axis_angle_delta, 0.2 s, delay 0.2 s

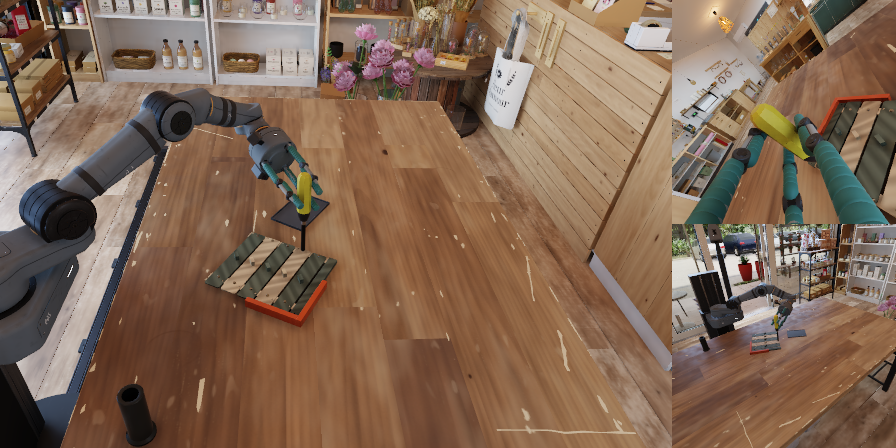R 657 211 167, 49 -84 -24, -87 -50 -1, 45. Base. Camera 590 -722 802, 11 79 -60, 99 -9 6

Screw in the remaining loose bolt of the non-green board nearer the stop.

position: 0.0 0.0 -0.8; rotation: 0.11 0.91 -0.39 0.3; gripper: 3.0
